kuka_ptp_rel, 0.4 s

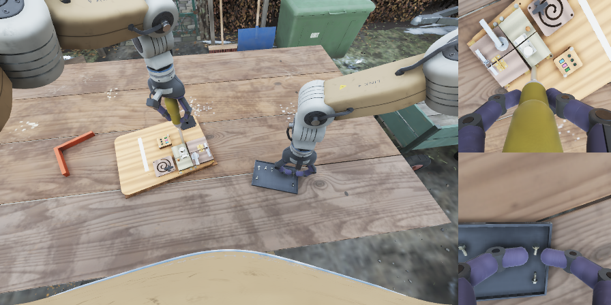R joints 93 12 -129 89 -59 2 -90, 380 -214 8, -3 -12 -99, -22 -97 13, 12, tips 0 -15 130, 0 14 131. L joints 101 -2 -118 46 -77 26 37, 499 162 152, -2 3 -100, 18 98 2, 22, tips 0 19 145, 0 -20 146. Torso joints 493. Base. Head 0 57. Camera 94 0 589, 54 0 -84, 0 -100 0

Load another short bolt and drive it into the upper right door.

R: PTP_REL {A1 -2.61, A2 0.53, A3 2.26, A4 -1.99, A5 -1.66, A6 -1.59, A7 -1.96}
R: GRIP(12.5)
L: PTP_REL {A1 -0.47, A2 -0.06, A3 -0.14, A4 -0.20, A5 0.33, A6 -0.17, A7 0.02}
L: GRIP(6.5)
SET_torso({t1 3.4})
